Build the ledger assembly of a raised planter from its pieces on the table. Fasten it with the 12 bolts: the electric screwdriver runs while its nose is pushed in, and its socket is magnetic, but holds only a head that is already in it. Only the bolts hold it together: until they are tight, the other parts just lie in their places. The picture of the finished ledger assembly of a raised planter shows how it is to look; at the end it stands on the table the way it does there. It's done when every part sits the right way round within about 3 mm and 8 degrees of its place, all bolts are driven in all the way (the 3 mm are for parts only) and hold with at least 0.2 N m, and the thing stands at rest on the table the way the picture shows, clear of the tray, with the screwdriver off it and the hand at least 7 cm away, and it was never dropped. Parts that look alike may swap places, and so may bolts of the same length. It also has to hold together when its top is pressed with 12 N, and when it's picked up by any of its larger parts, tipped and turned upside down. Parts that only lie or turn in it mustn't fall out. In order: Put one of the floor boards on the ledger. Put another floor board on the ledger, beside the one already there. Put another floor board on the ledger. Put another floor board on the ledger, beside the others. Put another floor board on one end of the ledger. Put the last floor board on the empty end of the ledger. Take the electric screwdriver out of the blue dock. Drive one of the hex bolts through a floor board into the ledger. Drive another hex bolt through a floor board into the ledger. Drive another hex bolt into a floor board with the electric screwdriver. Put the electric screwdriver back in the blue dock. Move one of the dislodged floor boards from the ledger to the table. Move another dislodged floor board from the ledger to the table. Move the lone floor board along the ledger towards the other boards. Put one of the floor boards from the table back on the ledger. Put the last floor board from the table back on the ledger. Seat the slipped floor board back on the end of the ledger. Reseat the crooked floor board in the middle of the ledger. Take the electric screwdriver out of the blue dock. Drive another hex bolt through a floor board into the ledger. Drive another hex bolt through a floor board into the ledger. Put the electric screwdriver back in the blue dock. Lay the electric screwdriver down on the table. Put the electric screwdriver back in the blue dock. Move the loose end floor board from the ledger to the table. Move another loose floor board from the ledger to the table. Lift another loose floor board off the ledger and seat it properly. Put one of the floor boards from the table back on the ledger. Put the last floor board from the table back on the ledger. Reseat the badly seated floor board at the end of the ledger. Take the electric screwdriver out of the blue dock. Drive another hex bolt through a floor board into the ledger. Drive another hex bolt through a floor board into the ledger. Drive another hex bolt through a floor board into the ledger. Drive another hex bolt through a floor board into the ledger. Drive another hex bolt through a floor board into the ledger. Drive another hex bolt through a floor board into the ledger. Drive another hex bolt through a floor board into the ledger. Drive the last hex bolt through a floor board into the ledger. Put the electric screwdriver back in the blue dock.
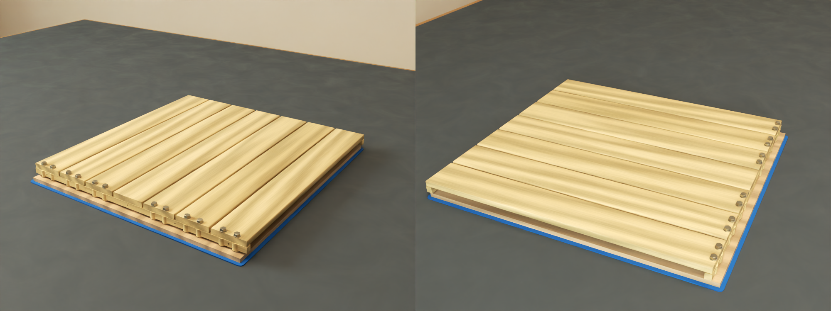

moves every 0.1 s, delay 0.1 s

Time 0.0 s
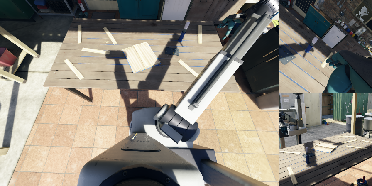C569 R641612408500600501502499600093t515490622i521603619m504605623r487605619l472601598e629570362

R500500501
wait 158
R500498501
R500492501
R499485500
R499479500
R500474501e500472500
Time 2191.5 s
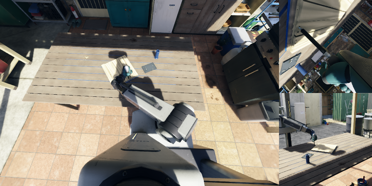C568 R483684383590506544456519588000t535566601i518532575m505529574r491526568l480527569e468661323

hold
Rt499502500
R501500501
hold
hold
Rt499502498
Rr500502487
hold
hold
hold
hold
Rl502500481
hold
hold
hold
hold
hold
hold
hold
Rr500502486
hold
hold
hold
Rt498502499
hold
Rl503500481
Rt499502499
hold
hold
R501500501
Rl502500481
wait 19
Rr499501487
hold
hold
hold
hold
hold
hold
hold
Rr500502486
hold
hold
hold
hold
hold
hold
hold
hold
hold
hold
hold
hold
hold
hold
hold
hold
hold
Rr500502487
hold
hold
hold
hold
hold
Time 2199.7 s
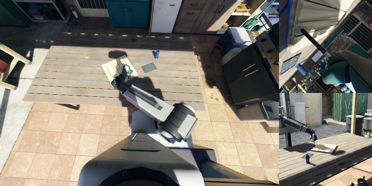C568 R484684383590506544456519588000t535565602i518532575m505529574r492526568l480527569e468661323

hold
hold
hold
Rt499503499
hold
hold
hold
hold
hold
hold
Rt499502498
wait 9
R501499501t499502500
hold
R500499502
hold
R500499501
hold
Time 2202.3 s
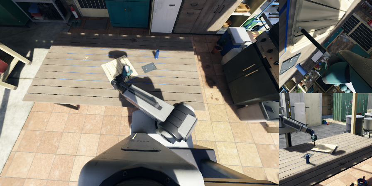C568 R483684383590506544456519588000t536565603i518532575m505529574r492526568l480527569e468661324

hold
R501500501
R501501501t498502498r500501486
hold
R501501501
hold
Rt499502499
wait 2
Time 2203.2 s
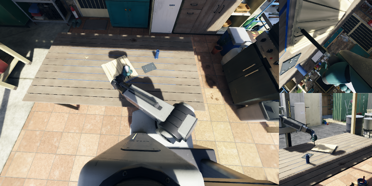C568 R483685383590507544456519588000t535565601i518532575m505529574r491526568l480527569e468661324

hold
Rr499502486
hold
hold
hold
hold
hold
Rr500502486
hold
hold
hold
hold
hold
Rr500502487
hold
hold
hold
hold
hold
hold
hold
Rr501502486
hold
hold
hold
hold
Rr500502487
hold
hold
Rr499502486
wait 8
Rr500502487
hold
Rt499503499
hold
hold
R501499501
hold
R501498501
Rt499502498
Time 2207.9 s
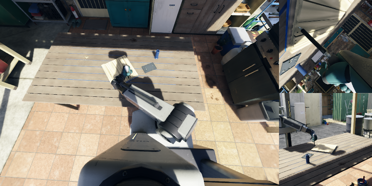C568 R483684383590506544456519588000t535566602i518532575m505529574r492526568l480527569e468661324

hold
hold
Rt499502499
hold
hold
hold
hold
hold
hold
hold
hold
hold
Rl503500481
hold
hold
hold
hold
hold
Rt499502500
Rl502500482
hold
hold
Rt499502498
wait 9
Rt498502499r500502486
hold
hold
hold
Rt499502499
hold
hold
hold
hold
hold
R501498501r499502486l502499482
R501496500
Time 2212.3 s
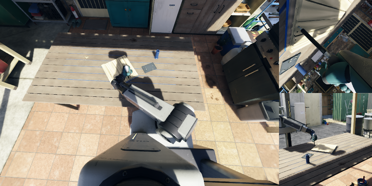C568 R483684383590506544456519588000t535565602i518532575m505529574r492526568l480527569e468661324

R502495500
R502495500
R503493505498500500500l502500482
R505489512495499498500
R510489521491498497500
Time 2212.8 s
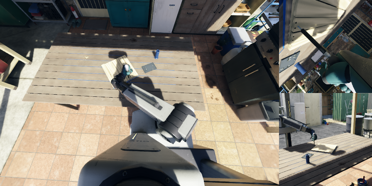C568 R485679387590506544456525586000t535565602i518532575m505529574r491526568l480527569e469657325

R516492527489498497500
R521495534487498497500
R524498539486497496500
R528501540486496496500
R532504539485496496500
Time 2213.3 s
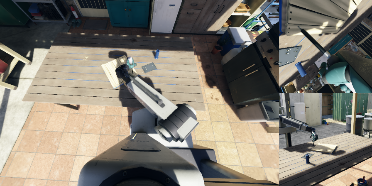C568 R495678404588509546455546577000t535565602i518532575m505529574r491526568l480527569e478649343

R534506537485497496500
R534509536486497496500r500502487
R534512535486497496500l503500481
R535515534485497496500
R534518533485496496500
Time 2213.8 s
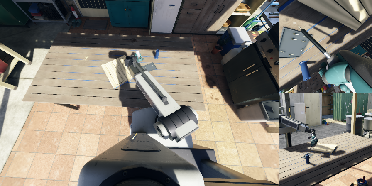C569 R519685418587514547458571557000t535565602i518532575m505529574r492526568l481527569e495648358

R533520531486496496500
R529522526487497496500
R522521520488498497500
R514519513491499498500
R508516508495499499500
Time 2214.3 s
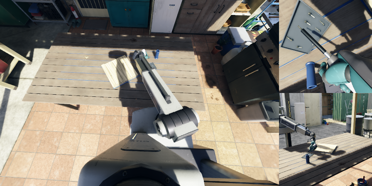C569 R530696429587517547462584539000t535565602i518532575m505529574r492526568l481527569e504654375

R504511505497499500500t499501500
Rl502500482
hold
Rt499502499
hold
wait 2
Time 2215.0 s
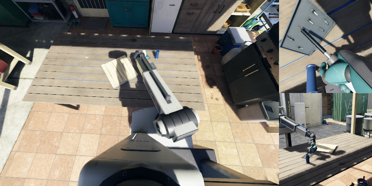C569 R531698430586517547462585538000t535565602i518532575m505529574r492526568l480527569e504656377

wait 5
R501501501
R500503503
R500504503t499502498
hold
R501501501
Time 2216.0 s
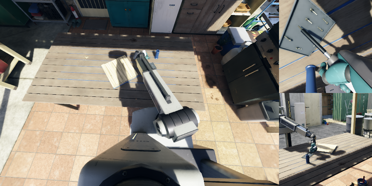C569 R530700431586517547462585538000t535565602i518532575m505529574r492526568l480527569e504658377

Rt499502499
R501500500
R500500500
R500501500
R501502501
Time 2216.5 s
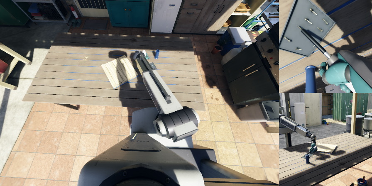C569 R530700431586517547462585538000t535565601i518532575m505529574r492526568l480527569e504658377

hold
R501501500
R500501500t499502500
hold
R501501501
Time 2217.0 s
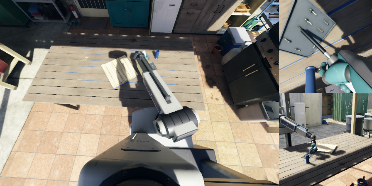C569 R530701431586517547462585538000t536565602i518532575m505529574r492526568l480527569e504659378

R501502501
R501502500
R501502499
R502502499t498502498
R501502500
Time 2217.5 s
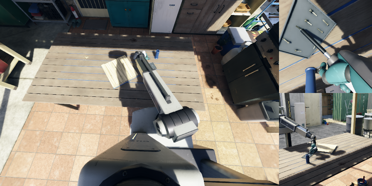C569 R530702431586518547462585537000t536565602i518532575m505529574r492526568l480527569e504659378

R501502501
R501499500t499502499
hold
hold
hold
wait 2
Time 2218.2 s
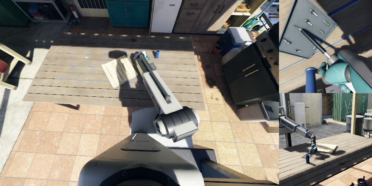C569 R530702431586517547462585538000t535566602i518532575m505529574r492526568l480527569e504660377

hold
hold
hold
hold
hold
hold
hold
Rr499501486
hold
hold
hold
Rr500502486
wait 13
Rl502500481
hold
Rt499503499
hold
hold
hold
Rt499502498
hold
hold
hold
Rr500502487
R500498502
R499496503
R499494502t499502500
R501491501
R499487498502502501500
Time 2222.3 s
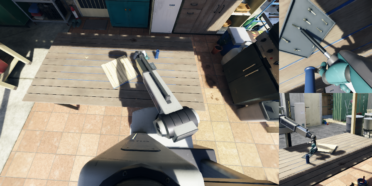C569 R530700432586517547462585538000t536565602i518532575m505529574r492526568l480527569e504658378

R496483495505504501500
R489482488508506501500
R482482481510508501500
R475482475512509501500t498502498
R472484472512509501500l503500481
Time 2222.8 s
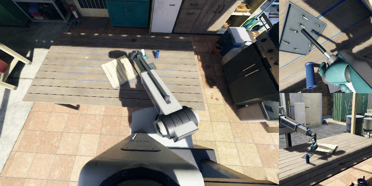C569 R524692425591513540466578552000t536565602i518532575m505529574r492526568l480527569e495653369

R469485469512509501500
R467486468512509501500
R466489466512510501500
R465492464512510501500
R466493464511509501500l502500481
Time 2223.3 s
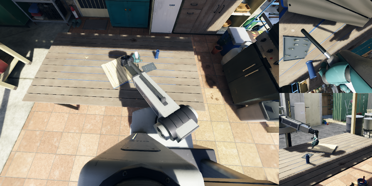C569 R506684407596507527475562574000t535566601i518532575m505529574r492526568l481527569e476653354

R468493465511509501500
R470495466511509501500
R471496467511509501500
R472498466510510501500
R471499464510510501500
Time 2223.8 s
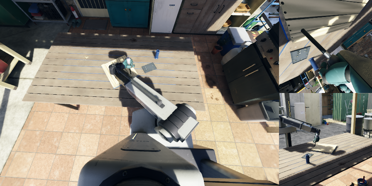C569 R489681387599504513487544589000t535566601i518532575m505529574r492526568l480527569e458655340

R472501464511509501500t499501500l502500482
R475502466511509501500
R479503471509509501500
R483504475508508501500
R488505480507507501500
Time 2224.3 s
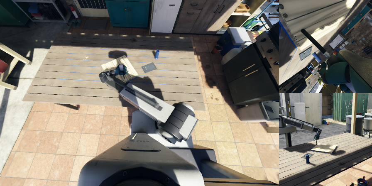C569 R474685370600505497502524597000t535565602i518532575m505529574r492526568l480527569e443663332

R492506486505505501500t499502499
R496505493502503501500
hold
Rr499501487
hold
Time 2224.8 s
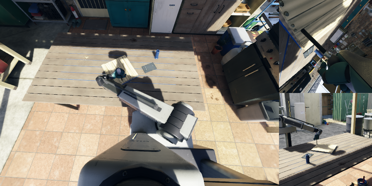C569 R472687366600506493506519598000t535565602i518532575m505529574r492526568l480527569e440666330

hold
hold
hold
hold
hold
hold
hold
Rr500502487
hold
hold
hold
hold
hold
hold
Rt499503498
hold
hold
hold
Rt499502499
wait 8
Rl503500482
hold
hold
hold
hold
Rt499501500
Rl502500482
hold
hold
Rt498502499
hold
R501501501
R501503500
R501504499
R501503499
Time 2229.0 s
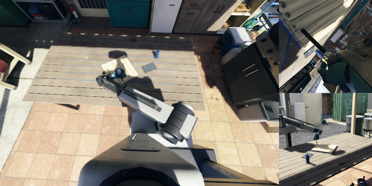C569 R472688366600506493506519598000t535565602i518532575m505529574r492526568l480527569e440667330

R500502500
R500501501
hold
R501500500t499502498
hold
R501500501
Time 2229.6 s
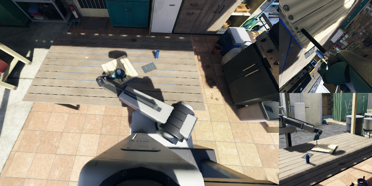C569 R471689365600506493506519598000t535565602i518532575m505529574r492526568l480527569e440667330

R501501501
hold
R501501501l502500482
R501501501t499502500
hold
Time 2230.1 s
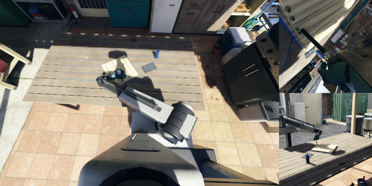C569 R472690365600506493506519598000t535565602i518532575m505529574r492526568l480527569e440668330

R501500501500500500500
Rt499502499
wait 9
Rt499502498
hold
hold
hold
hold
hold
hold
Rt499502500
hold
hold
hold
hold
hold
R501499501
R501498501t498502498
R500496501
R500495500
R501496499
R502498498
